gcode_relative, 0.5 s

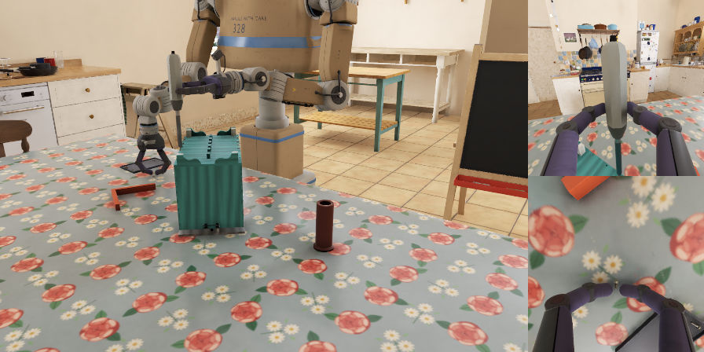R 430 -173 7, 0 0 -100, 49 -87 0, 8, tips 0 -12 130, 0 12 130. L 568 156 338, 98 -22 -2, -22 -98 0, 23, tips 0 21 145, 0 -19 146. Base. Camera 1268 1015 494, -72 -61 -33, -64 77 -1

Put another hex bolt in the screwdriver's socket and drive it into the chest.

T1 G91 G1 X0.0 Y0.0 Z0.0 A0.0 B0.0 C0.0 S8.0
T2 G91 G1 X-0.4 Y-0.4 Z-9.0 A0.0 B0.0 C0.0 S8.4
